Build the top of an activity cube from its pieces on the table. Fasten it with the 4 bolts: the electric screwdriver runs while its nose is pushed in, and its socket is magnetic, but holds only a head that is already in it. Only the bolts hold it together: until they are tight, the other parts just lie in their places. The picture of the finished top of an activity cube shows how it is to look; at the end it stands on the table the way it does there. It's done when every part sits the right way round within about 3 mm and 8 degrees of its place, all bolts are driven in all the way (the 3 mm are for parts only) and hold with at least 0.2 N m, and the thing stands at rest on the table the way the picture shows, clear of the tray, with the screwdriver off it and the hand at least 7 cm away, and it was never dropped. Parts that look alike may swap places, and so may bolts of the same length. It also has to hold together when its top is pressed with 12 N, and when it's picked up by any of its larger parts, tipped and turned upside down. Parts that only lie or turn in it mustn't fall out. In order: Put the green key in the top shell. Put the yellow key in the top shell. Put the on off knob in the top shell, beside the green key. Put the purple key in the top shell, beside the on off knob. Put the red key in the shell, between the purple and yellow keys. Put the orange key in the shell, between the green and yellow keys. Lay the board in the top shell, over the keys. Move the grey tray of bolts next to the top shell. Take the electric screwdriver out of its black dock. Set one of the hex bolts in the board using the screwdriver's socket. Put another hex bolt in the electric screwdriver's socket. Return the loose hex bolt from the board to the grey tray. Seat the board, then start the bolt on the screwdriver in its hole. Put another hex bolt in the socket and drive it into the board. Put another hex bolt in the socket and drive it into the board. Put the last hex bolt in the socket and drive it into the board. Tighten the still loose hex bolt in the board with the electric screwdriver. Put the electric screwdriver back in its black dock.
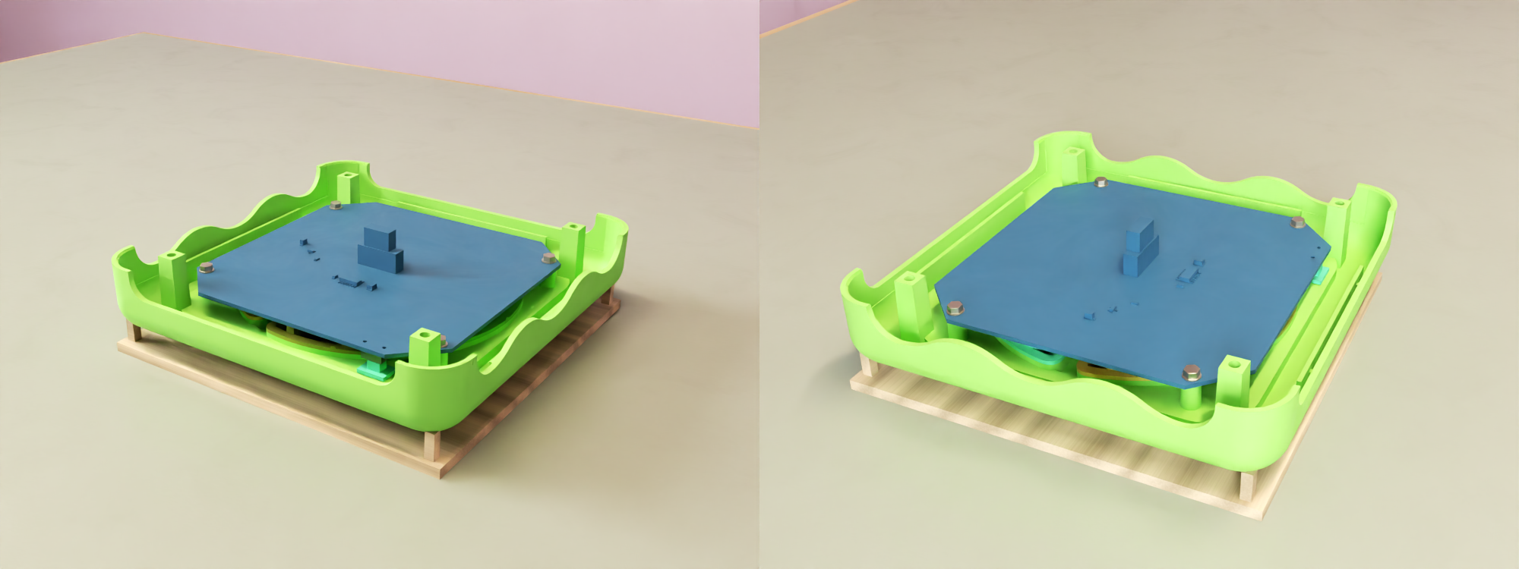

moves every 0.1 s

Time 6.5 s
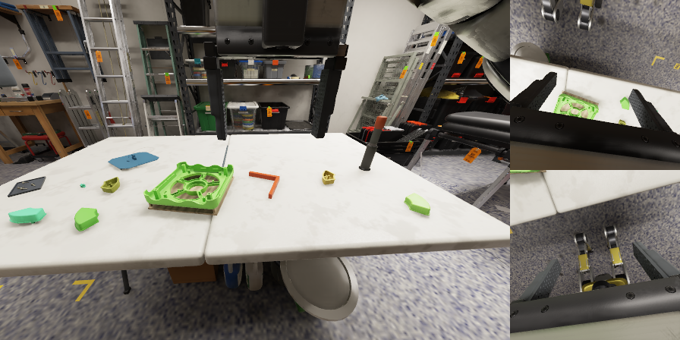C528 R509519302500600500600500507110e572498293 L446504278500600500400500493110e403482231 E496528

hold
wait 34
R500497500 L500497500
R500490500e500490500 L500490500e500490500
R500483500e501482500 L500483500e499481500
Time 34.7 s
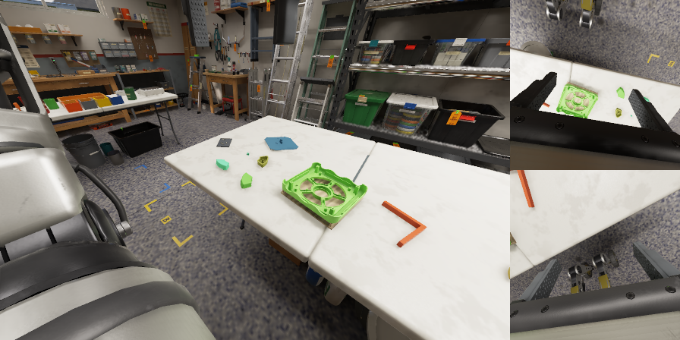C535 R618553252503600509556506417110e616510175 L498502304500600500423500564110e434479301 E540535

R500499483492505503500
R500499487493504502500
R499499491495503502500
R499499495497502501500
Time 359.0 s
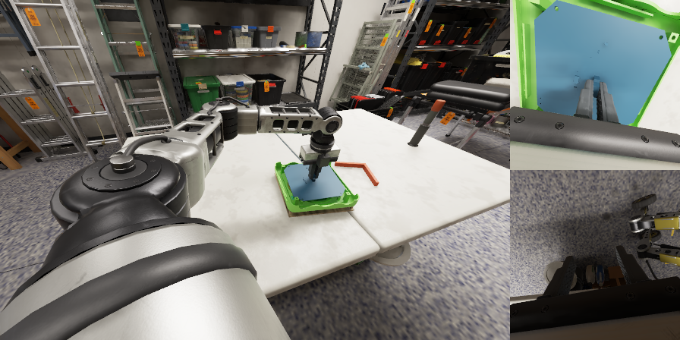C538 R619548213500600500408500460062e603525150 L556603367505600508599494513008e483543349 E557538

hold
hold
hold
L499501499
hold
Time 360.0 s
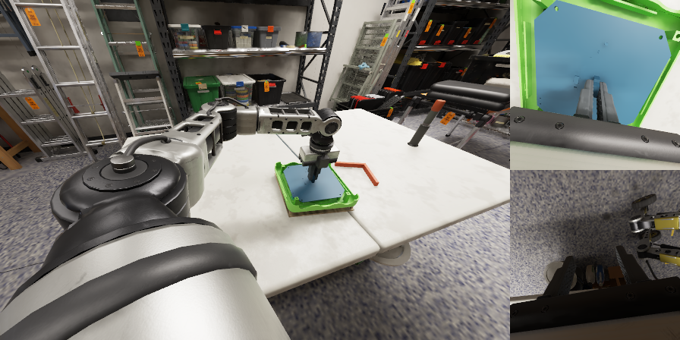C538 R619548213500600500408500460062e603525150 L556604366505600508599494513008e482543349 E557538

L500501500499500501500
hold
L501503500498500502500
L501504500496500503500
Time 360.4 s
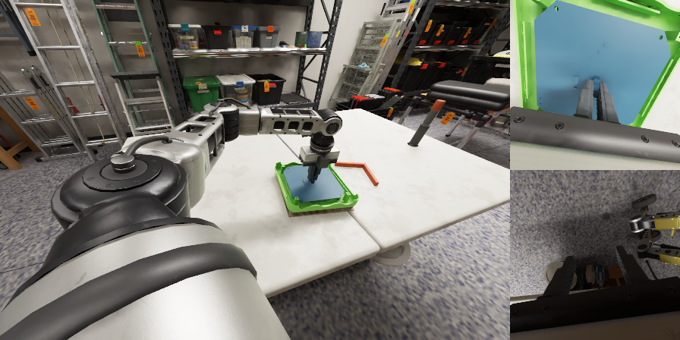C538 R619548213500600500408500460062e603525150 L556605366502600505599497513008e483544349 E557538

L502504500496500503500
L501503501497500502500
L501503501498500502500
L501503501498500501500
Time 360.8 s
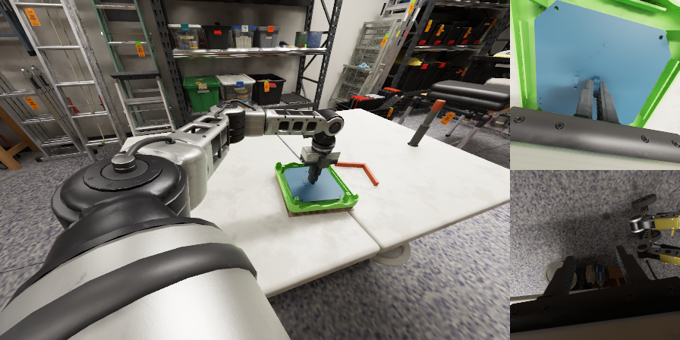C538 R619548213500600500408500460062e603525150 L556606366499600501599501512008e487545348 E557538

hold
hold
hold
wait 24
L500501500500500500514
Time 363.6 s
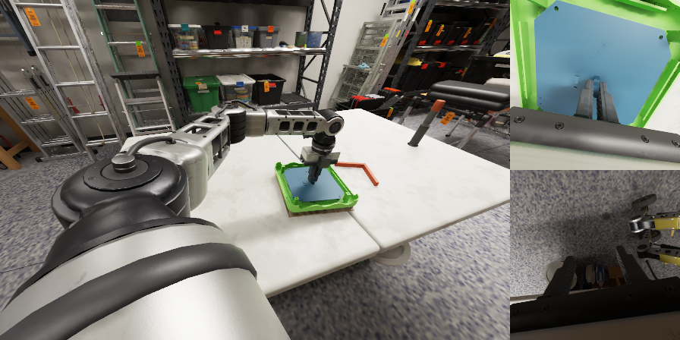C538 R619548213500600500408500460062e603525150 L556606367499600501599501512013e487545348 E557538

L500501500500500500512
hold
hold
L500496500
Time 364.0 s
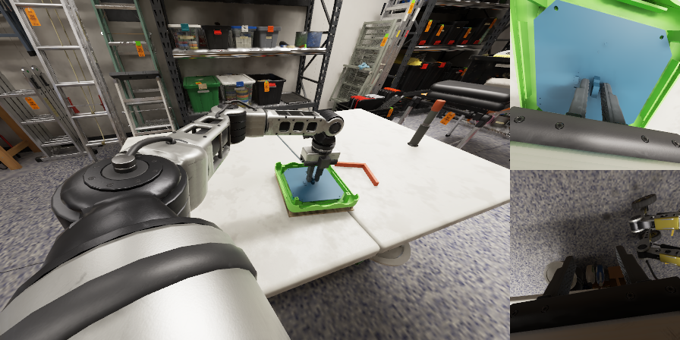C538 R619548213500600500408500460062e603525150 L556606367499600501599501512020e487545348 E557538

L500486500
L500477500
L500474500
L500478500
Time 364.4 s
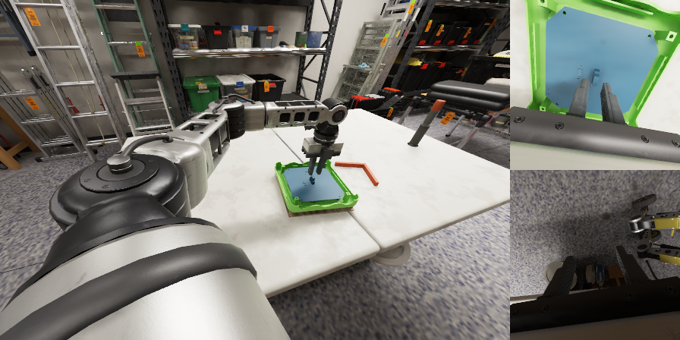C538 R619548213500600500408500460062e603525150 L556597367499600501599501512020e487542348 E557538

L500489500
hold
L500500500
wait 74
L500500497500501500500
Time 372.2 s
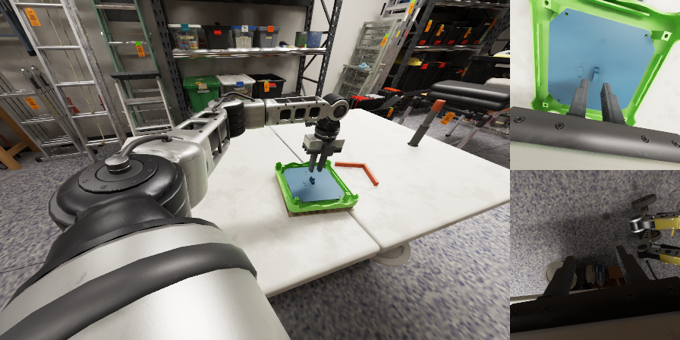C538 R619548213500600500408500460062e603525150 L556595367499600501599501512020e487541349 E557538

L500498489500506500500
L500495479499511500500
L501493469499516500500
L502492464500519499500e497495501
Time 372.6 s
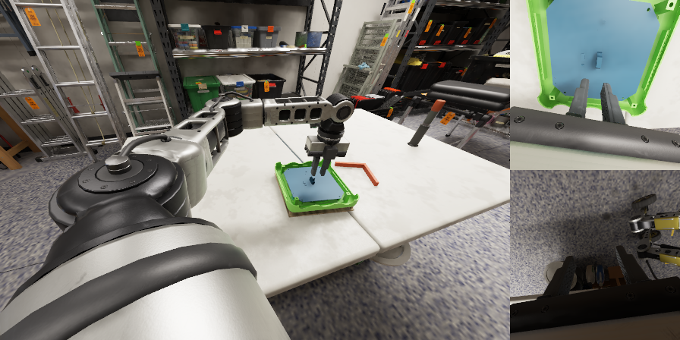C538 R619548213500600500408500460062e603525150 L557593358499600500600501497020e485541349 E557538

L501492464500519499500
L500492468499517500500
L501494476499514500500
L501496484500509500500
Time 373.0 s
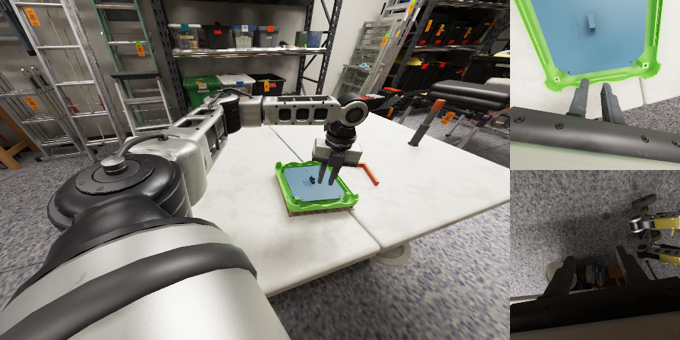C538 R619548213500600500408500460062e603524150 L557590344500600500596500471020e485539349 E557538

L501498492
hold
L500500500499500500500
hold
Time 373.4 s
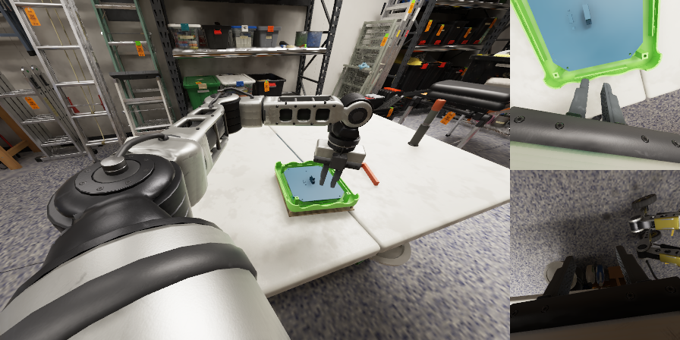C538 R619548213500600500408500460062e603524150 L557589342500600500595500468020e485539349 E557538

hold
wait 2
B500500501
R500500502 L498500501 B500500506
R500500506500499500500 L494500503500499500500 B500500514
